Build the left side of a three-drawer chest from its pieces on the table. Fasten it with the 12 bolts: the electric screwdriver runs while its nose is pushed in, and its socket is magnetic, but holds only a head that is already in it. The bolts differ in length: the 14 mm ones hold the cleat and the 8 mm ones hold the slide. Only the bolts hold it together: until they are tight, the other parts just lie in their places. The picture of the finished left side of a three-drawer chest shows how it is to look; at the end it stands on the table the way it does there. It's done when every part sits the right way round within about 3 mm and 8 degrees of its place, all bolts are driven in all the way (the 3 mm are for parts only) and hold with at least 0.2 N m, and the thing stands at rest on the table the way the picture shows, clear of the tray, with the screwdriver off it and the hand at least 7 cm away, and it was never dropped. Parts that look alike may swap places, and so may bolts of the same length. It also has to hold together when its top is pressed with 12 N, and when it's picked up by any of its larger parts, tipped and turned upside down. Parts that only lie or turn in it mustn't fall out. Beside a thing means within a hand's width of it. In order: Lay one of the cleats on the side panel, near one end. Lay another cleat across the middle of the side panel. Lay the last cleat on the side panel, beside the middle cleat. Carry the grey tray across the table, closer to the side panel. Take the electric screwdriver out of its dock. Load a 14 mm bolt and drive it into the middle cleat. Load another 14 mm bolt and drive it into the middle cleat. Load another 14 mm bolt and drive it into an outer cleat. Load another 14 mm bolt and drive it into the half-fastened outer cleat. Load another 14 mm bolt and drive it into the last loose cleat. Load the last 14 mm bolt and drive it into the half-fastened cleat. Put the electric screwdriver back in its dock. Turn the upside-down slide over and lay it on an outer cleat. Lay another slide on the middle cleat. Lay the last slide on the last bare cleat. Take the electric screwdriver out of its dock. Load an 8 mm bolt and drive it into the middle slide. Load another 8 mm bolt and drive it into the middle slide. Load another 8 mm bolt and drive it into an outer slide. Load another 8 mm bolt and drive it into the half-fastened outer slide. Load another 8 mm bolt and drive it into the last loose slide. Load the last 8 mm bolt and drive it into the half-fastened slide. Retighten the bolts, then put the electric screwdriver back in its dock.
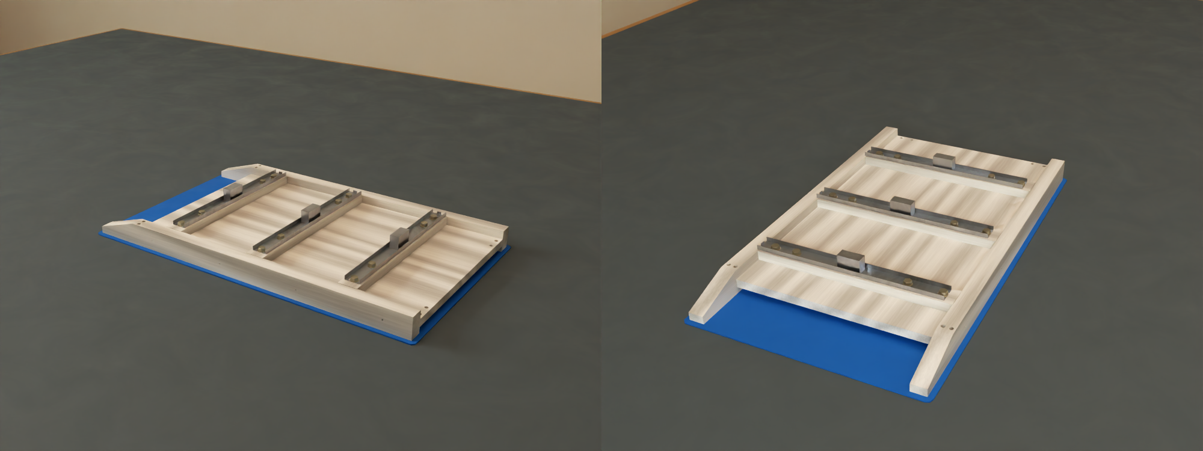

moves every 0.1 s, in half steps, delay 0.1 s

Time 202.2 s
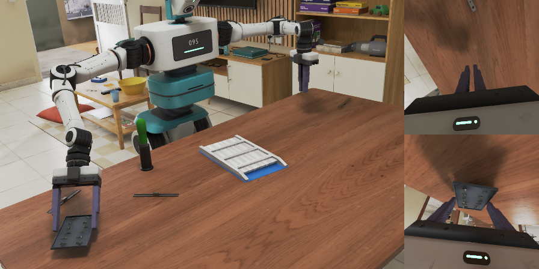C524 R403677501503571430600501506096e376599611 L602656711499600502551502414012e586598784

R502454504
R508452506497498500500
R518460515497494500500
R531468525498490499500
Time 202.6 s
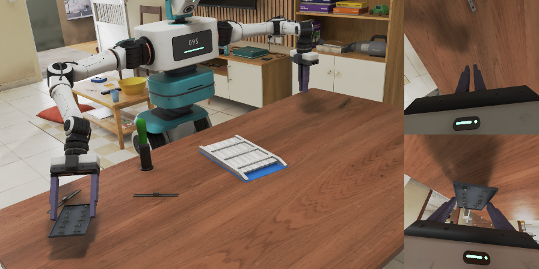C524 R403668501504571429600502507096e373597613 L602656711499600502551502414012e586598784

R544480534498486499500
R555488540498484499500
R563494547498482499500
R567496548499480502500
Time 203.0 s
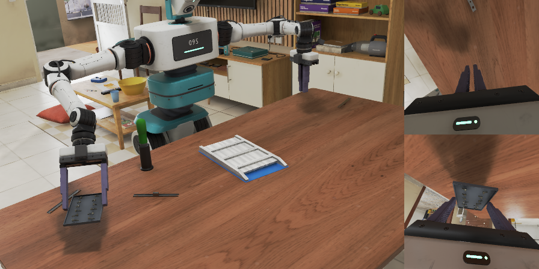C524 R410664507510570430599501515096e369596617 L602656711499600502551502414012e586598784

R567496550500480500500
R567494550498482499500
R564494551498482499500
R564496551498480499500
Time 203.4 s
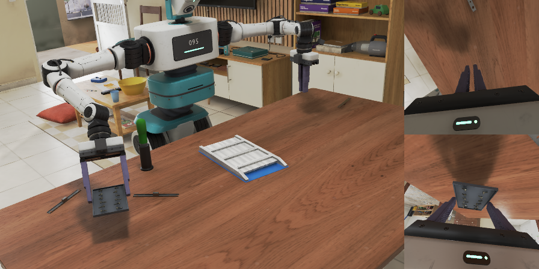C524 R427665519521570432595501530096e367596619 L602656711499600502551502414012e586598784

R563496552500480500500
R563494552500480500500
R563492552498480499500
R563492552498482499500
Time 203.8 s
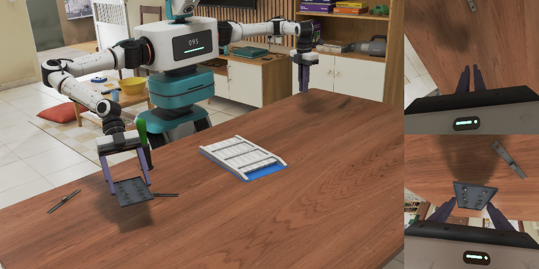C524 R441665530530571436590501544096e367595619 L602656711499600502551502414012e586598784

R562494551498482499500
R562496551498480499500
R560498550500480500500
R559496551500480500500
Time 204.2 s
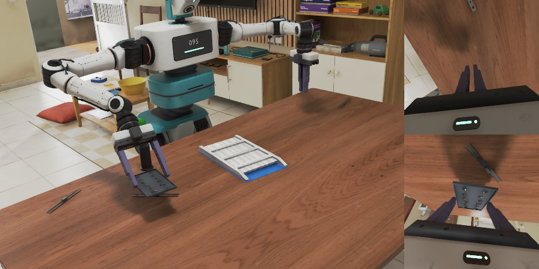C524 R454665541540570441582501557096e368596618 L602656711499600502551502414012e586598784

R559494554498482499500
R558492556498482499500
R558490556498480499500
R559492557498480499500
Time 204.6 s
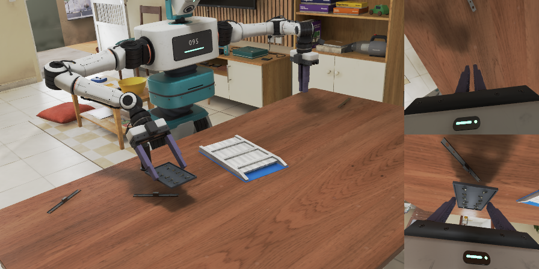C524 R467665552547570447573502568096e370597616 L602656711499600502551502414012e586598784

R558494558501480498500
R557494557501480498500e521498481
R555494556498480499500
R557494557498480499500
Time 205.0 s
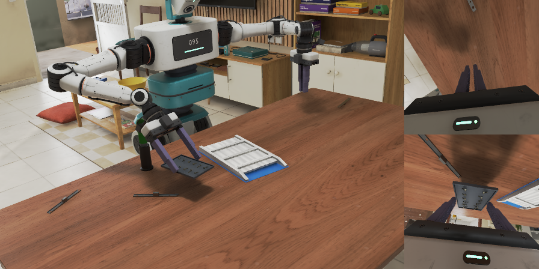C524 R480665564555571456562501578096e374597612 L602656711499600502551502414012e586598784

R554498560500482500500
R555494559500482497500e531502479
R554494560500480497500
R553492562498480499500
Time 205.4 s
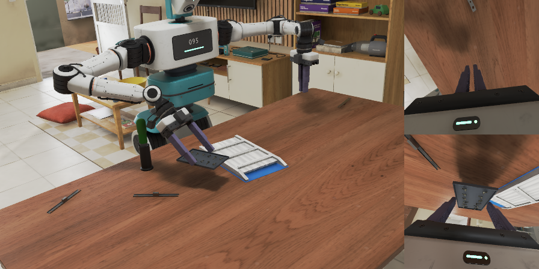C524 R492665577561571464550501586096e381598608 L602657711499600502551502414012e586598784

R553494562498482499500
R554494560500482497500
R551496560501480498500e545502477
R547494565498480499500 Le500502500
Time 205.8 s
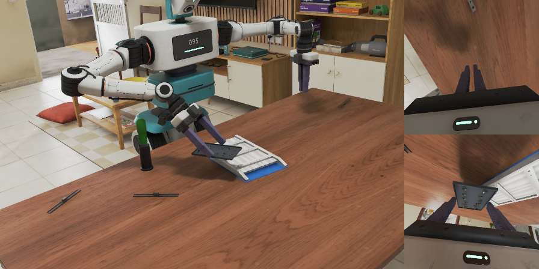C524 R504665590566570473537501593096e389600603 L602656711499600502551502414012e586598784

R547492565498482499500e547506481
R550492565500482497500 Le499492502
R549496564501480498500e551512485
R550490562500480497500 Le499492502
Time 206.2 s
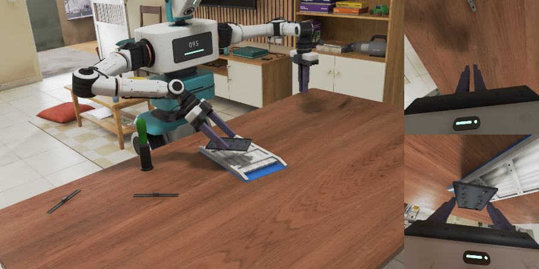C524 R515665604568571482524501597096e400600598 L602657711499600502551502414012e586599784

R543498564500482500500e553510489
R547490562500482497500
R543500567500480500500
R549494566500480497500
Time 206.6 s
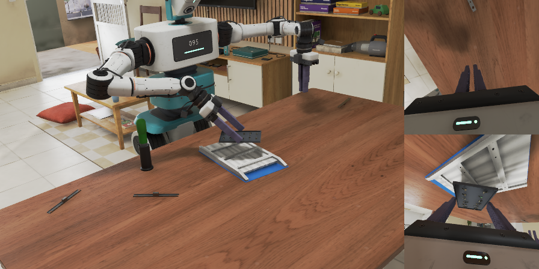C524 R525664616570571491511501599096e412602595 L602656711499600501551502414012e586599784

R546496569500482497500e565504497
R546496569500482497500 Le500494500
R543494567500482500500
R542494566501482498500
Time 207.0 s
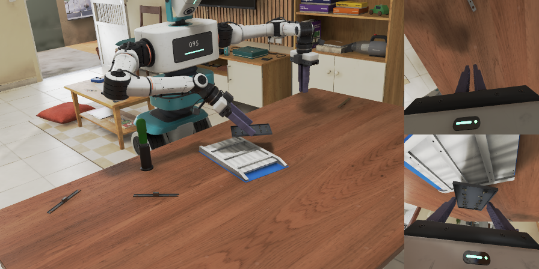C524 R537665632571571503495501600096e427603594 L602657711499600502551502414012e586599784

R540500564500482497500
R540500564500482497500
R539500566500482500500
R537500565501482498500
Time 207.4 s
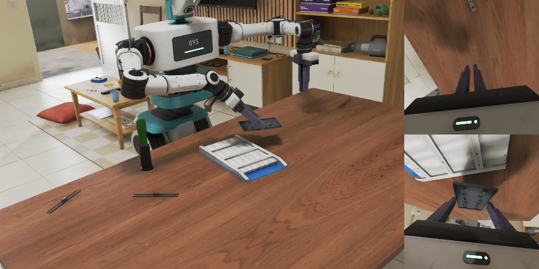C524 R547666646570571513481501598096e441605596 L602657711499600502551502414012e586598784

R539500566500482497500e559500520
R540502564500482497500
R540498564500482497500
R539498563501482498500
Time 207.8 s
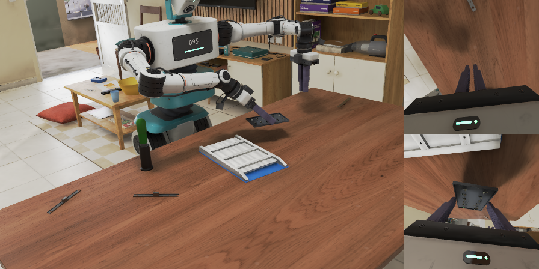C524 R556667661567571522467501594096e454605601 L602656711499600501551502414012e586598784

R539496563501482498500e558492530
R537498562498482499500
R534500562498484499500
R536500561501484498500
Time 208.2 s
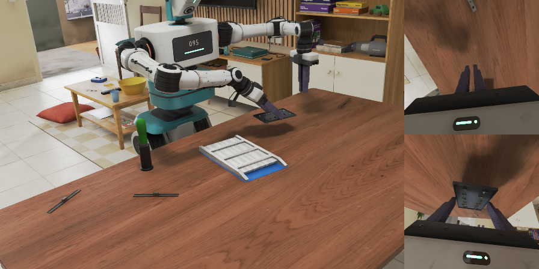C524 R565668675563571531454502589096e467604607 L602657711499600502551502414012e586599784

R531504554501486498500e542502534
R525508539501490498500
R515514526501494498500
R509520515500496497500
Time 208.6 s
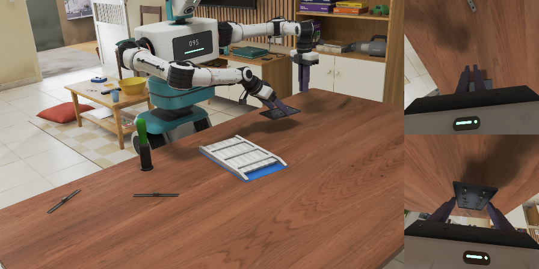C524 R572670687559571538445501583096e477605615 L602657711499600501551502414012e586599784

R504524508
R503526503
R500528500
R497526503e502512507
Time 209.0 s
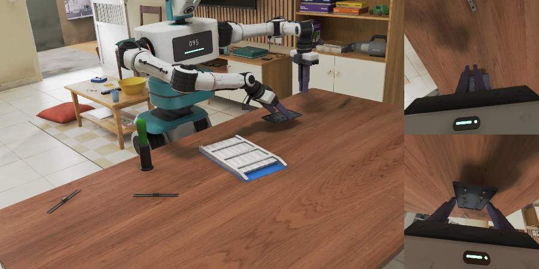C524 R574676689559571539443502582096e479609618 L602657711499600501551502414012e586599784

R497520503
R497512500
R498506499
R498498499
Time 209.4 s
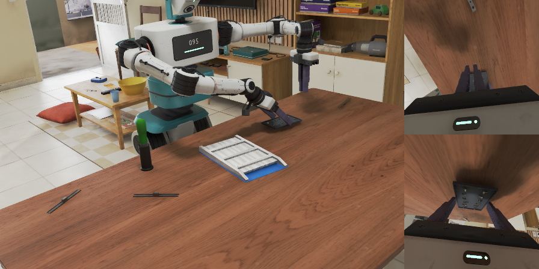C524 R574682689559571539443502582096e479612619 L602657711499600501551502414012e586598784

R497494500503500500500
hold
hold
hold
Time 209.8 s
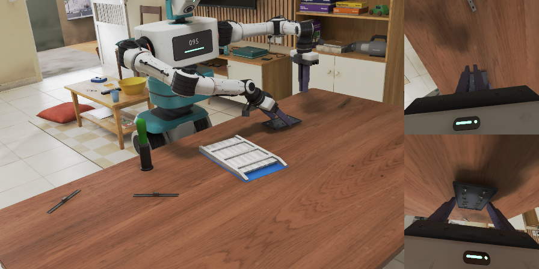C524 R574683689559570540443501582096e479612619 L602657711499600501551502414012e586598784

R500496500
hold
R500498500
R498500499
R498500499
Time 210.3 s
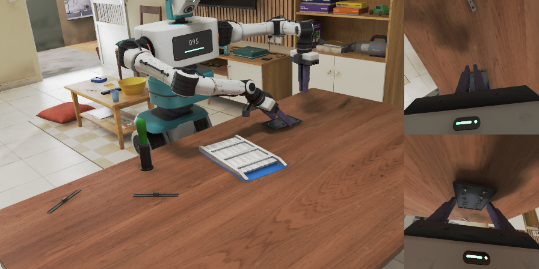C524 R574683689559570540443501582096e479612619 L602657711499600501551502414012e586598784

R498500499
R497500500
R497500500
R500500500
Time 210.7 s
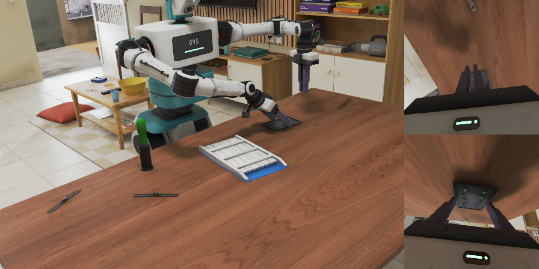C524 R574684689559570540443501582096e479613619 L602657711499600501551502414012e586598784

R500500500
R499500502
R500500500
R500502500
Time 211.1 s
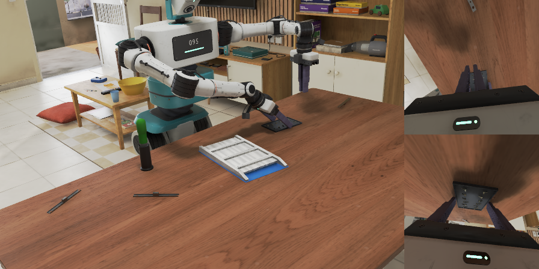C524 R574685689559570539443501582096e479614619 L602656711499600501551502414012e586598784

R500504500
R498496499
hold
R500496500
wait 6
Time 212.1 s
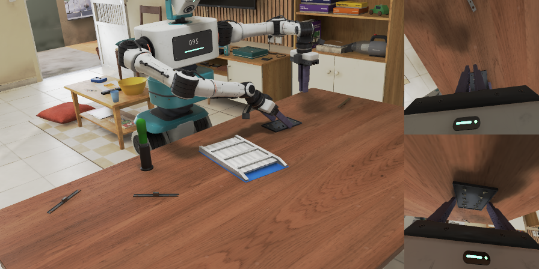C524 R574685689559570540443501582096e479614619 L602657711499600501551502414012e586598784

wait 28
R498498499
hold
R500504500500500500518
hold
hold
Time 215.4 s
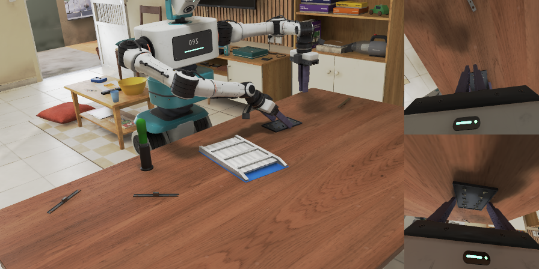C524 R574685689559570540443501582096e479614619 L602656711499600501551502414012e586598784

hold
hold
hold
hold
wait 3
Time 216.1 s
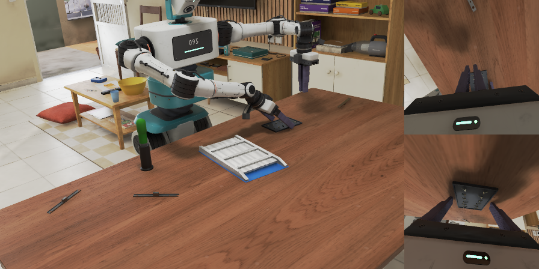C524 R574685689559570540444501583114e479614620 L602656711499600501551502414012e586598784

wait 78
R498496499
R498486499
R500466500
R500444500
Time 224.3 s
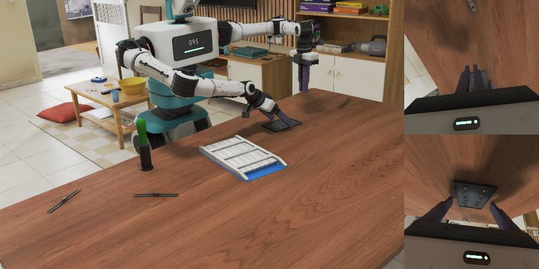C524 R574683689559570539444501583114e479614619 L602656711499600501551502414012e586598784

R500424500
R497408497e500438487
R498400499 L498502499500496500500
R502398501 L495504496500490500500
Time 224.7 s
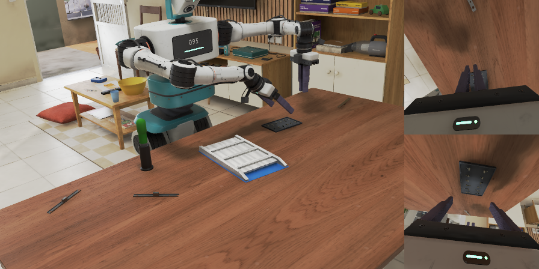C524 R574665689559570539444501583114e478604616 L602656711499600501551502414012e586598784

R502400504 L491508492500482500500
R502398504 L485512487500468500500
R499398502 L477516484500456500500
R496398499499498502500 L473520480500446500500
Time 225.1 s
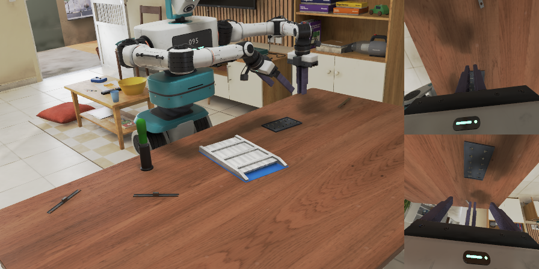C524 R574642689559570539444501583114e478591615 L599659709499600501567502426012e586598783

R479410488495496503495 L469522477500440500500
R452434470486492507500 L471524479500438500500
R428462456481488510488e457452477 L471524479500438500500
R417486447479484513500 L468522479500438500500
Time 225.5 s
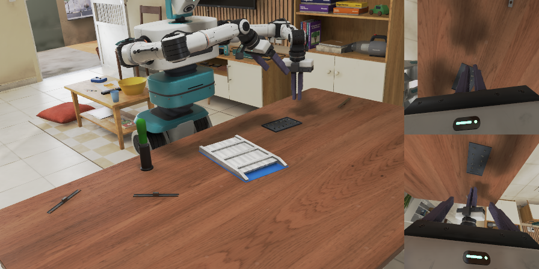C524 R566625685555575537440505580101e474580614 L593664704499600501593502462012e588600779

R411502442477482515494 L468522479500438500500
R408506439476482516500 L469522477500440500500
R408508442476482516494 L469524477499440502500e507506479
R409506443478482518500 L470522480499440502500
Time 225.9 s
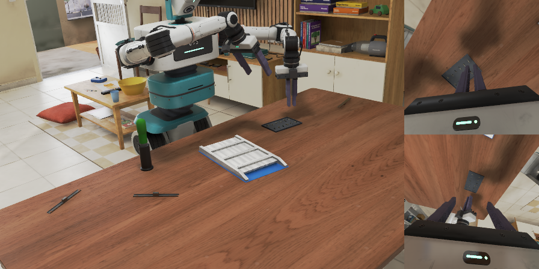C524 R546624672542586529430511570089e463574607 L586669700499600500600501508012e589604775

R407504444478480518494 L473524483500446500500
R406502441479480519500 L480530486500456500500
R408504439479480519493 L489530491500472500500
R409508440481480520500e447488485 L495526496500488500500
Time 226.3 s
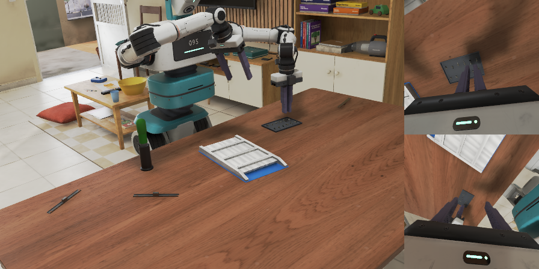C524 R526624659528594519419512557076e451571603 L580675696499600499590502544012e590606770

R408506442482480519494 L498518499
R403502441483480520500
R403502441482480522494
R405504442483480520500 L500500500
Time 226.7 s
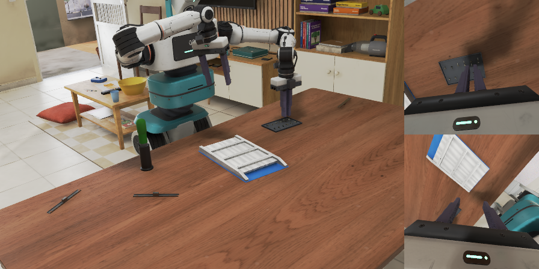C524 R506624646512599510410507542064e438570599 L580678696499600499589502546012e590608770

R409506443488484518500
R411508445490488515500e430508494
R411512445494492511500
R411514445
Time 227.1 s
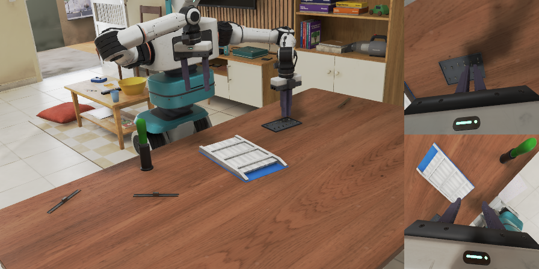C524 R486625634501600501405500531065e424571598 L580678696499600499589502546012e590608770

R411514445499500504503
R411514445
R412512446499500502500
R412512446
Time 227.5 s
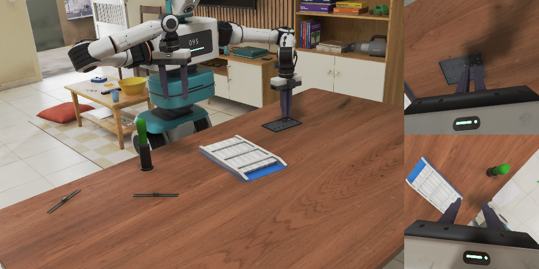C524 R466628622499600501405499531066e401579599 L580678696499600499589502546012e590608770

R411512445499500502495
R411514445
R417514450
R430510455499500502505
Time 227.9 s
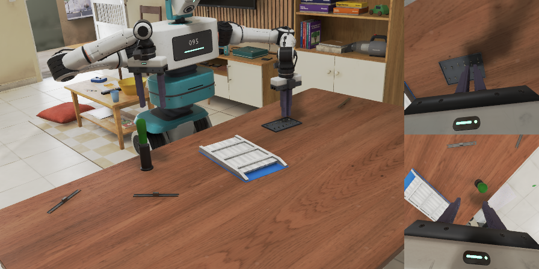C524 R449630612499600501405499530068e378588609 L580678696499600499589502546012e590608770

R447508467
R465508479
R482504488
hold
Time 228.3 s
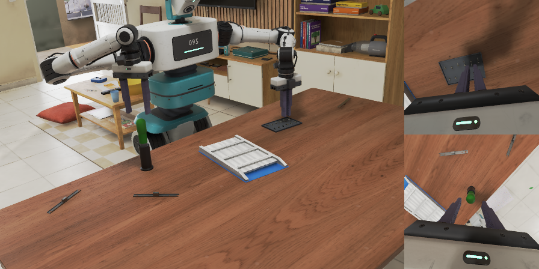C524 R436632604499600501405499530063e368593618 L580678696499600499589502546012e590608770

R498500499
hold
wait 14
R503506500
R507514501502500501500
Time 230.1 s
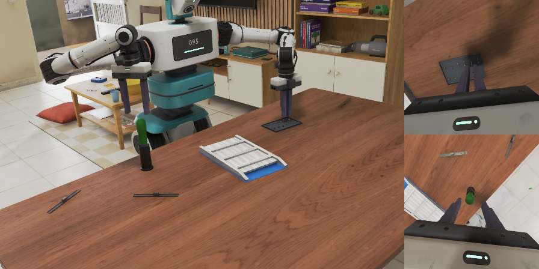C524 R436632604499600500405499530063e368593619 L580678696499600499589502546012e590608770

R507530501
R506544499
R502550501
R502552501
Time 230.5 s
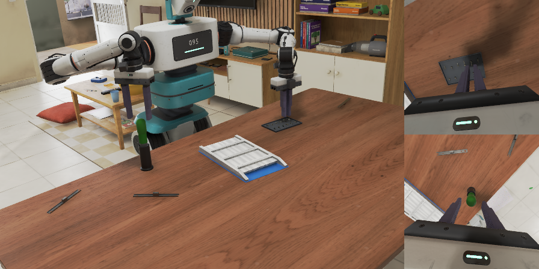C524 R437637604498600501405498530063e368593619 L580678696499600499589502546012e590608770

R502554501
R502554501
R500554503
R502554501
